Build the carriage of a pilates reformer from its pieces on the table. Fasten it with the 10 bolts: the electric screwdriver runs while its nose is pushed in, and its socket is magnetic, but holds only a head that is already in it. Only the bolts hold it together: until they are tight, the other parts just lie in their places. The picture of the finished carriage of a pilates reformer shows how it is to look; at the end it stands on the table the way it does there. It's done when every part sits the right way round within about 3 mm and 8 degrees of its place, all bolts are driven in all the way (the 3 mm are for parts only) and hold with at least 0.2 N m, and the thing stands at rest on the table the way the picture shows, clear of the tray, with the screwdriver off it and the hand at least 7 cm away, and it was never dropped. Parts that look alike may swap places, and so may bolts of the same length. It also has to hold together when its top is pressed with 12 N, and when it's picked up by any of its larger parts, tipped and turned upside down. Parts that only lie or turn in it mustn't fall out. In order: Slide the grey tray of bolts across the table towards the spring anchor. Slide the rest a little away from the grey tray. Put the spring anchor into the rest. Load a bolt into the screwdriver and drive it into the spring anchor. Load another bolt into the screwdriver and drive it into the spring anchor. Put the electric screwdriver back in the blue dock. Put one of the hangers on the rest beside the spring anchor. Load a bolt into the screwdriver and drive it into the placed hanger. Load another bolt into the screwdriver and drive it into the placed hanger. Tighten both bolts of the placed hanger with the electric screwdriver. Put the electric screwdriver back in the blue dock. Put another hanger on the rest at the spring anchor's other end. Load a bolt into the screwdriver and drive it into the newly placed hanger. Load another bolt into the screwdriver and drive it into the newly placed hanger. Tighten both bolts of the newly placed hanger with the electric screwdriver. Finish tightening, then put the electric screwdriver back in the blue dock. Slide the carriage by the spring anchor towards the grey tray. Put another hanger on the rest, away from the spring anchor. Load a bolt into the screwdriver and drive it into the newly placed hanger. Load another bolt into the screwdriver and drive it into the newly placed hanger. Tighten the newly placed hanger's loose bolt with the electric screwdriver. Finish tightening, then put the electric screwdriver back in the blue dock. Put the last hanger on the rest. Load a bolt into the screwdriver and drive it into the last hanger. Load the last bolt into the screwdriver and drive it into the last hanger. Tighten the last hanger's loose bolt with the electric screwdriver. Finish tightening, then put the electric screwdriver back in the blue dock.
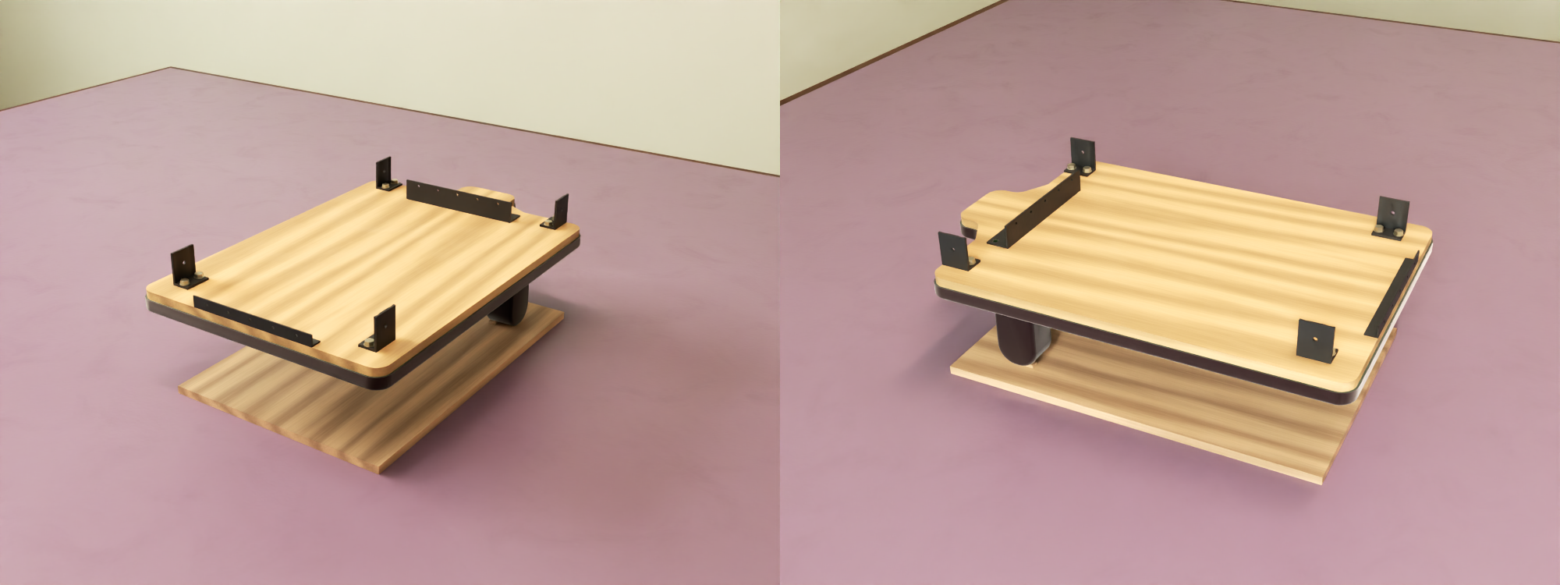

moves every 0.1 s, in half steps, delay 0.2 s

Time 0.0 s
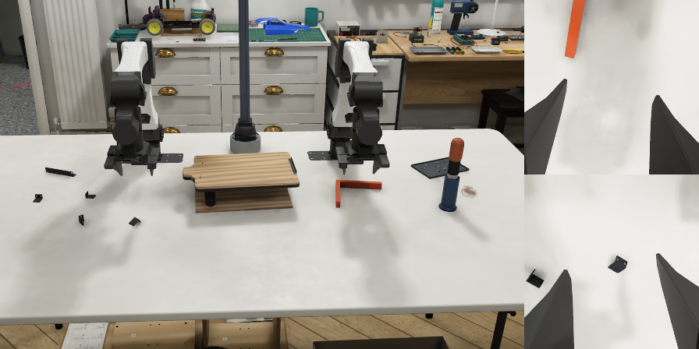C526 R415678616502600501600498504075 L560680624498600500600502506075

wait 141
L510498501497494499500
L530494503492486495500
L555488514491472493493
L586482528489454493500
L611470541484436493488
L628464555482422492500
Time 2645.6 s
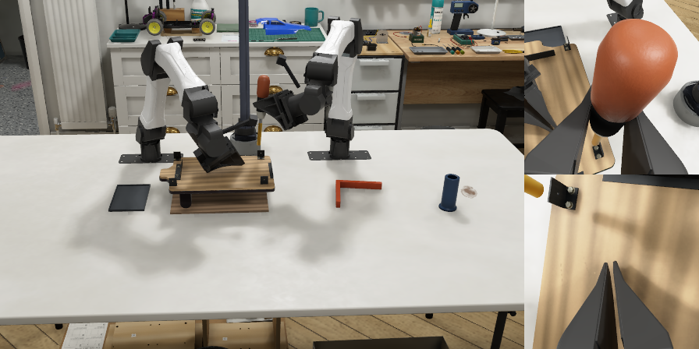C526 R483679643544582536541517411005 L492640663411538526533513594029

hold
hold
hold
hold
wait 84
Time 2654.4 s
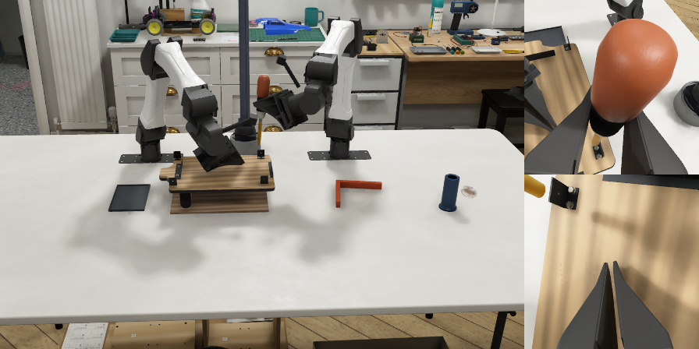C526 R483679643544582536541517410005 L492640663411538525533514593029

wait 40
R496490498
hold
R495480496491500496500 L504468495497498511500
R493468492490502494504 L508478474501492506500
R484454481487508494500 L521482448505484504500
R470444465483514491508 L536480420505474504500
R446436441480524491500 L559478395507464503500
R421436421480532491509 L577474382505458504500
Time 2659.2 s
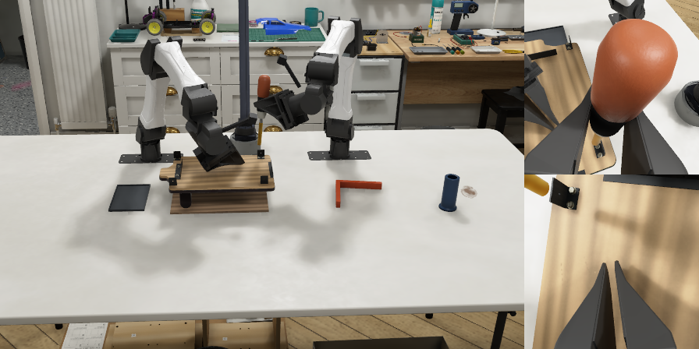C526 R483677642545582534541515410015 L494640660410538522529513595029

R401440412482540492500 L593472378505454504500
R389444410483544494508 L601472380508452505500
R379446414481544495500 L608474385508452505500
R371448420482546497508 L612476391508454505500
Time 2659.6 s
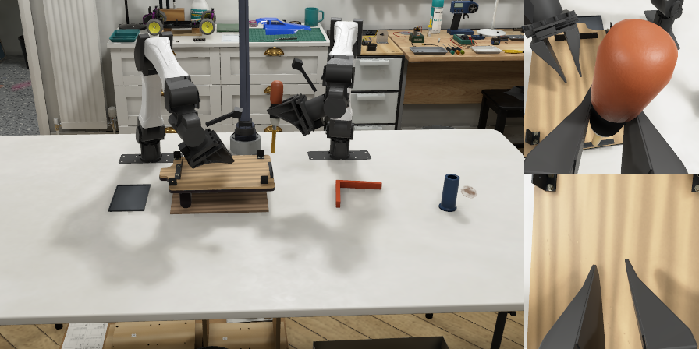C526 R471671631552583521525508404032 L506640643408539503508512599029

R366450431483546499500 L619476399508454505500
R359452439483546499509 L625476405506454506500
R354450450482546501500 L633476414506454506500
R353448459482546501508 L638476423506454506500
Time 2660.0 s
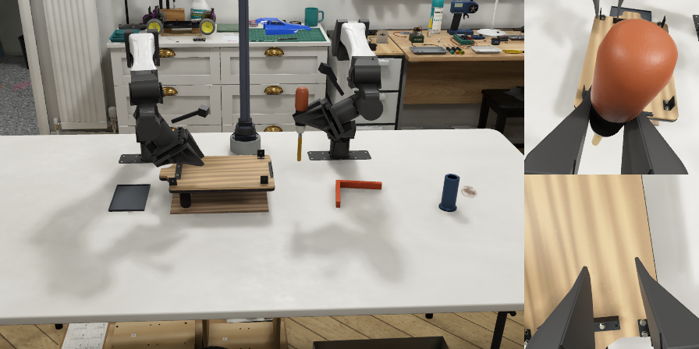C526 R452667618556583502501502400049 L524639627410539482484510598029

R354446470482544501500 L640476431504454507500
R356446481483544503509 L642476441504456507500
R357446490484544505500 L645478451504456507500
R358446500482544506506 L649478458501456506500
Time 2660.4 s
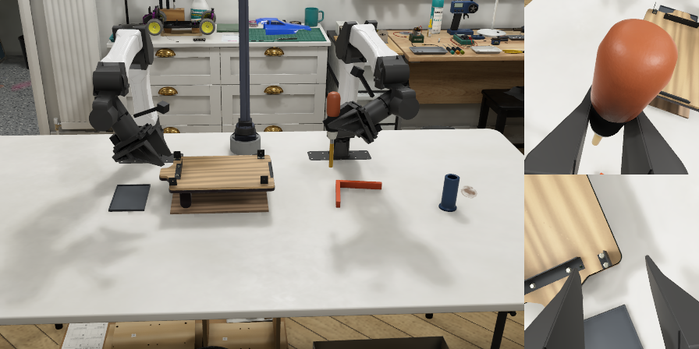C526 R432662611554583485479496402058 L542639617416540464464508593029

R364448511483542507500 L656478468501456506500
R374450519483540507503 L658480476501456506500
R398458521487532505500 L661480486500458504500
R426468521490524506500 L660482496501458506500
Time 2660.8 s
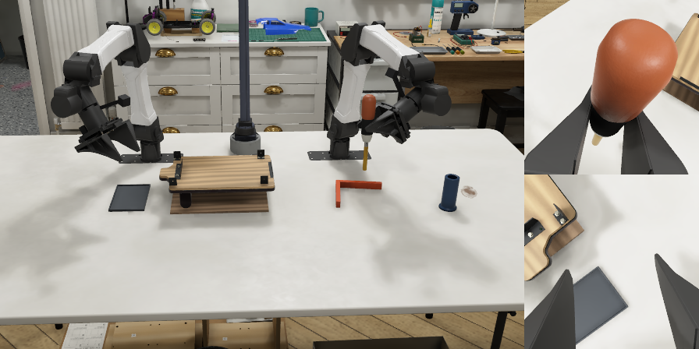C526 R409658608547582468456491411073 L564638612425540447444505582029

R456476517493514504500 L659484506500458507500
R480482514 L655486518500458507500
L651486527500458507500
L652484533499460505500
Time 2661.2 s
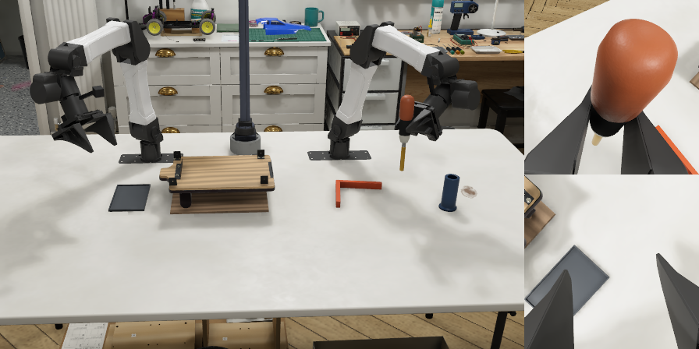C526 R395654610539582458442486419075 L591638611441541431425503566029

L648484538496462500500
L637488539491468496500
L608500536490476499500
L576512527489486504500
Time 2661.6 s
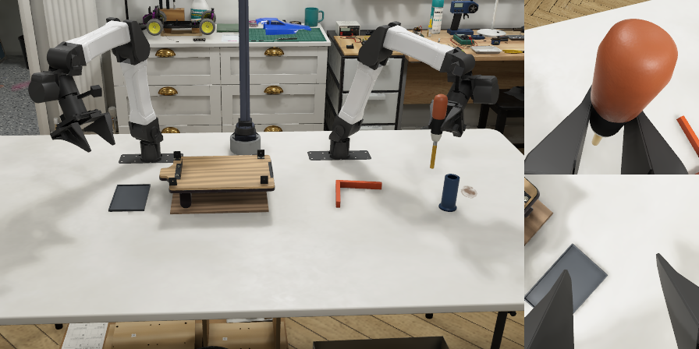C526 R394654610539582458442486420075 L611639616454541421414501551029

L548516514487494505500
L525512504
L511502498
hold
